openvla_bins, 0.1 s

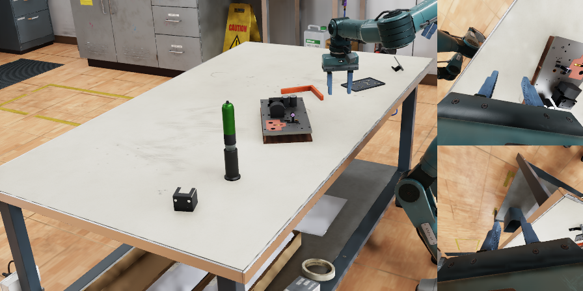R 971 -517 2632, -42 84 35, 7 42 -91, 41. L 398 -182 1854, 7 90 42, -100 5 7, 50. Base. Camera 776, -7 -90 -42

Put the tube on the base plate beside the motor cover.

128 128 128 128 128 128 96 128 128 128 128 128 128 117 128 131 128
